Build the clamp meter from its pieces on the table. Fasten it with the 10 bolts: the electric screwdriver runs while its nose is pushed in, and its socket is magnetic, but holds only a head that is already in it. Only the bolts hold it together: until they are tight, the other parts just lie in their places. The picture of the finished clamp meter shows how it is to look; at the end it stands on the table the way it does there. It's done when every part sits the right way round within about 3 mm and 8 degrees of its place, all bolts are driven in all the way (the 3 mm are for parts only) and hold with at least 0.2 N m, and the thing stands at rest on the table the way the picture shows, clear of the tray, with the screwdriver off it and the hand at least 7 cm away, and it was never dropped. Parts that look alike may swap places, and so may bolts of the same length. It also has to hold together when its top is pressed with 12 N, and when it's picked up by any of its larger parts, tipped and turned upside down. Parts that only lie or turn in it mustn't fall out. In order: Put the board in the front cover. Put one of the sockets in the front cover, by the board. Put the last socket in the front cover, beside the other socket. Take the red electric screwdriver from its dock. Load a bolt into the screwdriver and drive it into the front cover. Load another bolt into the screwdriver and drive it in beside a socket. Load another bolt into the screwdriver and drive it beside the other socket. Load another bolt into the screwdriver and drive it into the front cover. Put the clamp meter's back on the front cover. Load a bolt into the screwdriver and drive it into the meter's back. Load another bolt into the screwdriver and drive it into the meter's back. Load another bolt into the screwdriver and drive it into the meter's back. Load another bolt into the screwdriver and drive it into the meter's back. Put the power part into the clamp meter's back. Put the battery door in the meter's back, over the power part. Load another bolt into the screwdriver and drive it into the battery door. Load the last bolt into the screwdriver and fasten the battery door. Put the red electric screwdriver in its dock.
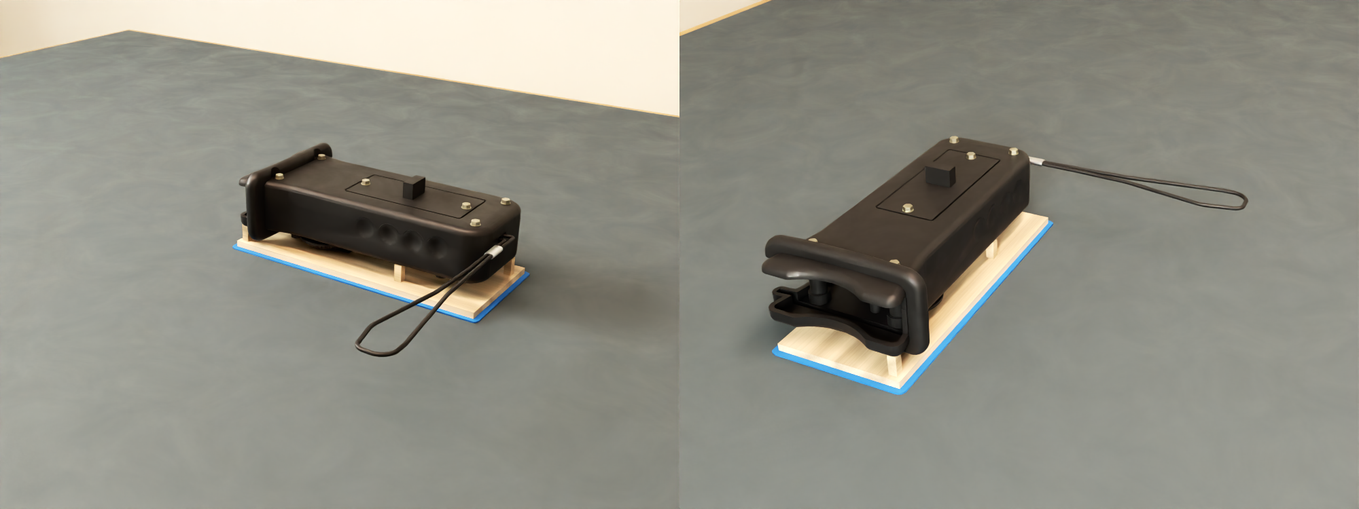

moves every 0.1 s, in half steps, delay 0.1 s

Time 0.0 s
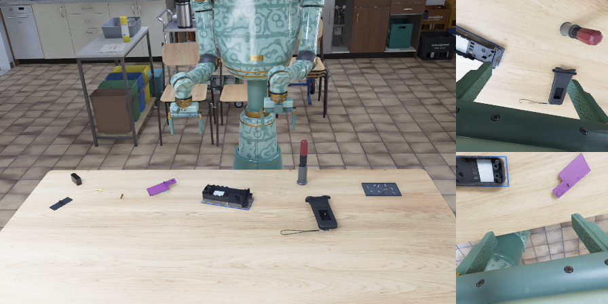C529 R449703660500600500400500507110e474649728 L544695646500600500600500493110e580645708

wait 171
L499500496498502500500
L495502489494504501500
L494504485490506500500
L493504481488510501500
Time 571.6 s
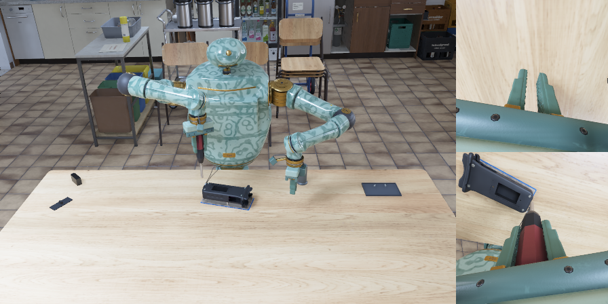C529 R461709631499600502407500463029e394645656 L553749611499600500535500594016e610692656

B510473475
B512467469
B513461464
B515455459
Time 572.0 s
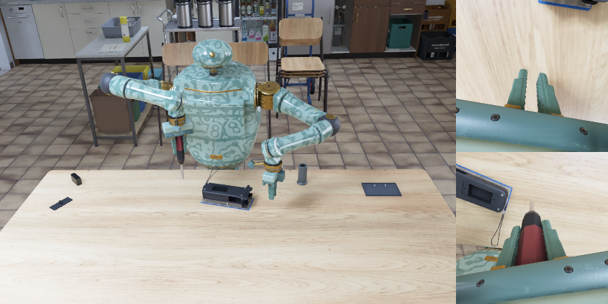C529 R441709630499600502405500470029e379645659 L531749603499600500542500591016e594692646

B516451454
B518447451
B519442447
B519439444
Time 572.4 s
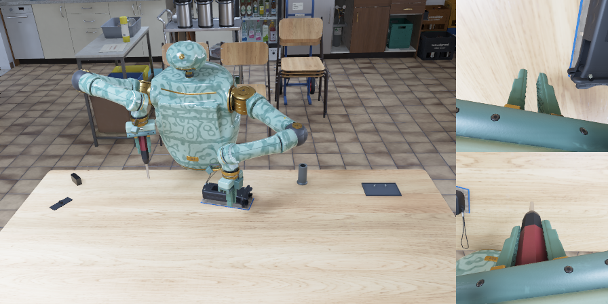C529 R397709635500600502401500486029e339645676 L482749594500600500556500583016e548692623

B520437442
B521436441
B521435440
B521434440
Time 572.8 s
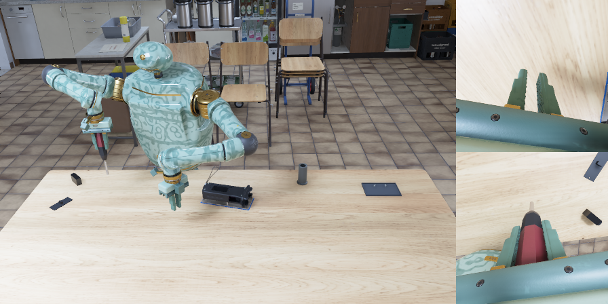C529 R351709648500600502400500505029e301645699 L427749592500600500571500571016e497692610

B521434440
B520437442
B520439444
B519441445
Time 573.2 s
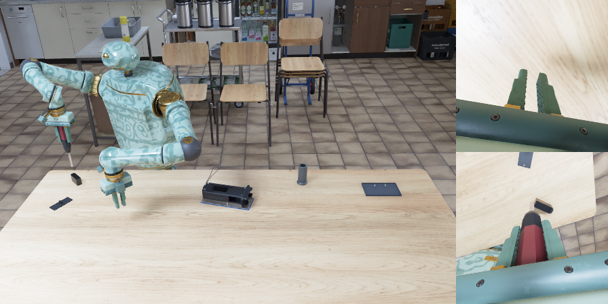C529 R308709670501600502403500523029e268645729 L373749601500600500582500557016e445692605

B518445449
B518447452
B516452456
B514457460
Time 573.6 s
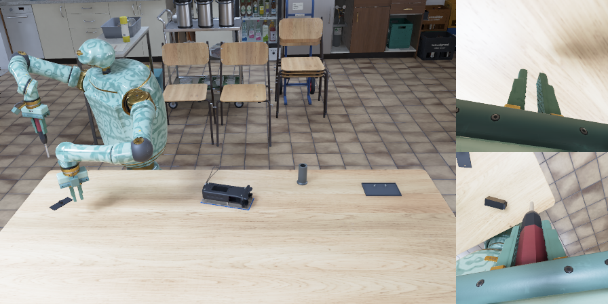C529 R277709693501600502407500537029e246645757 L330749616500600500590500544016e402692609

B512463466
B511469472
B509476477
B507482483
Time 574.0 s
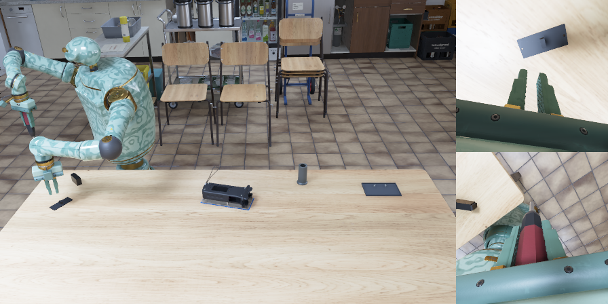C529 R259709710501600502411501545029e235645776 L305749628500600500593500536016e376692614

B504488489
hold
hold
hold
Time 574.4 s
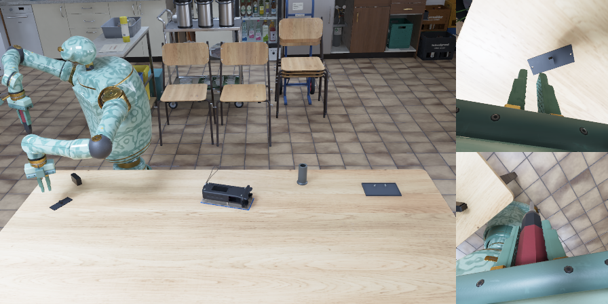C529 R256709714501600502412500547029e232645781 L300749630500600500594500534016e371692616

hold
hold
hold
hold
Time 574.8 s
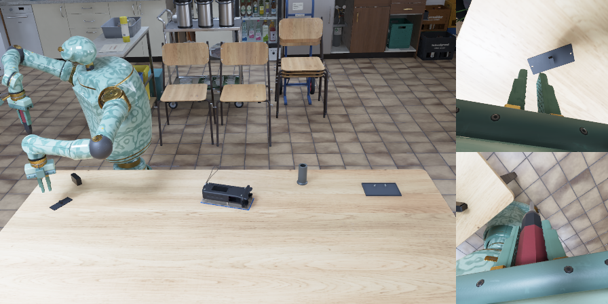C529 R256709714501600502412500547029e232645780 L300749630500600500594500534016e371692616

hold
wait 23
L500498502500500500540
L501498506501504498540
L503500514505510495540
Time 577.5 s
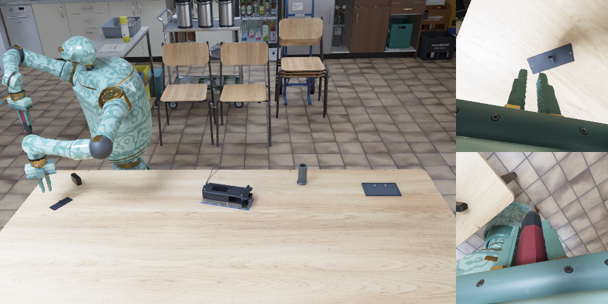C529 R256709713501600502412500547029e233645780 L300749630500600500594500533030e371692616

L505502528512522489531
L509502543517534486500
L510504559524544482500
L513506569532550480500
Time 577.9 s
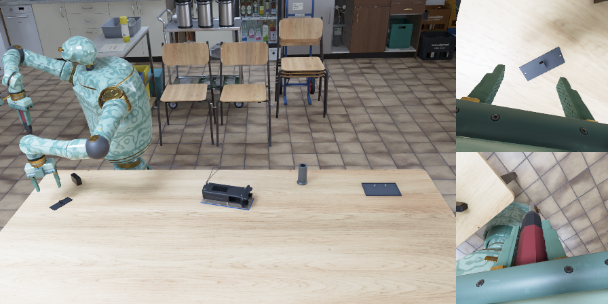C529 R256709713501600502412500547029e233645780 L302750638510599510598488513077e365692616

L513506569536552481500
L512508567539554484500
L510510567542552488500
L509514570547550489500
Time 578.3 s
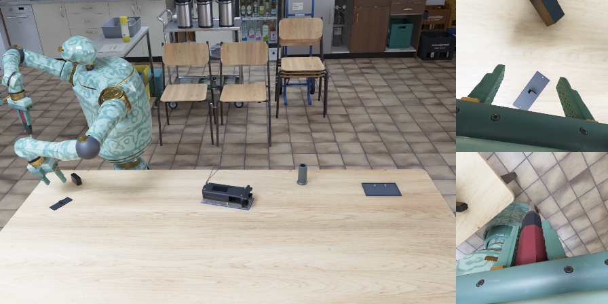C529 R256709713501600502412500547029e233645780 L304752653532591528592478468077e355694618

L507516568547546490500
L505518563548542492500
L505518552544536495500
L505518544536528497500
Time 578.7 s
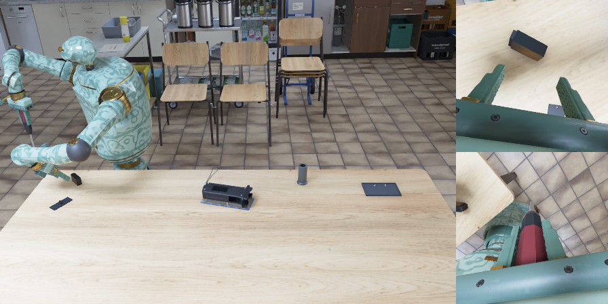C529 R256709713501600502412500547029e233645780 L306756667550575544573490433077e344699622

L505512528523516501500
L503504514513508501500
hold
hold
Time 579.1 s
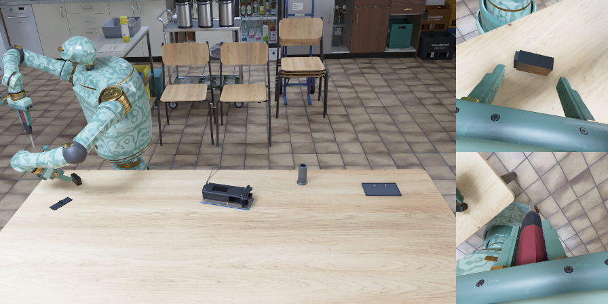C529 R256709713501600502412500547029e233645780 L306758672556567549565501424077e342702624

hold
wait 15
L502502501
L507506504
L515512509500498498500
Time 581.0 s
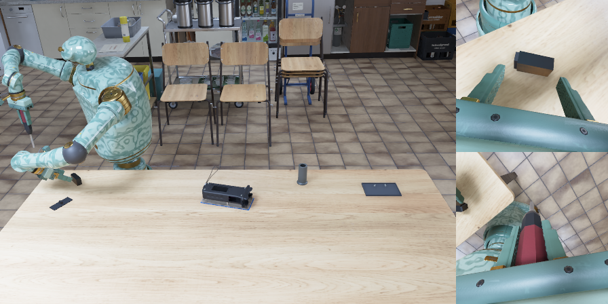C529 R256709713501600502412500547029e233645780 L307759672556567549565501424077e342702624

L520518514
L523522517
L518520516
L513514511502500500500
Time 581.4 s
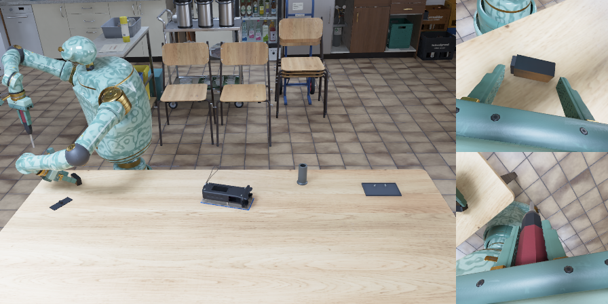C529 R256709713501600502412500547029e233645780 L311763675556566549566500425077e345705624

L508508506
hold
hold
L502498500500500500460
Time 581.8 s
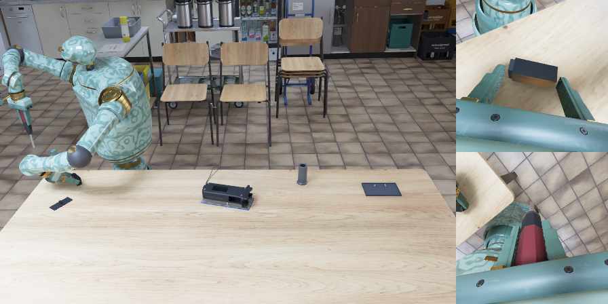C529 R256709713501600502412500547029e233645780 L312765676556566550566501425077e345706624

L502498500500500500460
L500500502500500500460
L500500502498500500490
L500500502500500500490
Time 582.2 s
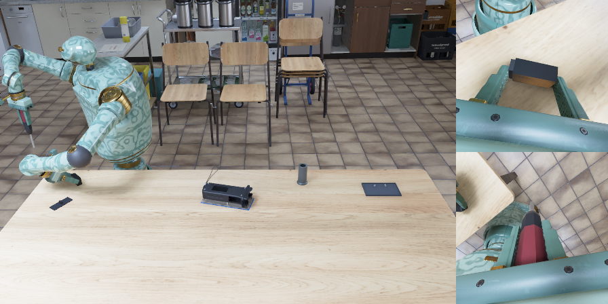C529 R256709713501600502412500547029e233645780 L312764676557566550566500425066e345706624

L500500502500500500490
hold
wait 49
L500494500
L500484500
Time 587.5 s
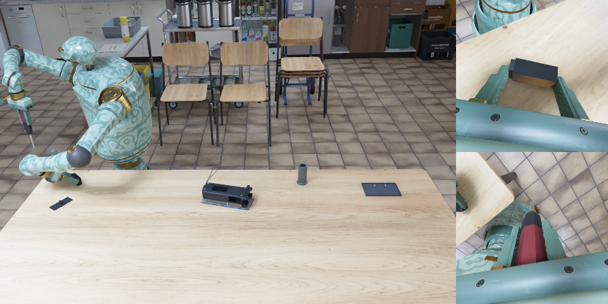C529 R256709713501600502412500547029e233645780 L312764676557566549566500424066e345706624

L498464499496494501500
L497442495492488502500e519482487
R505496497500506498500 L493426487486476501500
R511498487497516497500 L489418480480462503500
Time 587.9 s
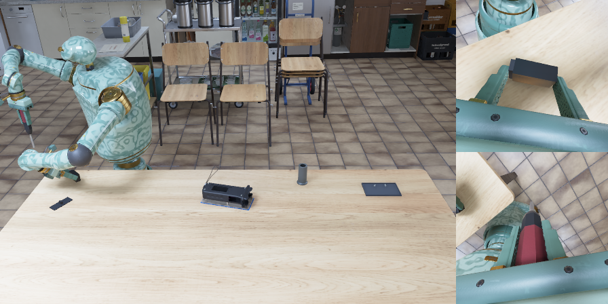C529 R256709713502600502412501548029e232645780 L311755675552569550571497429066e350702621

R521498468495532495500 L487416470476450504500
R534496453493550489500 L484414467476444502500
R544496436492566485500 L482408467480440503500
R546498427493576481500 L480406470484438504500
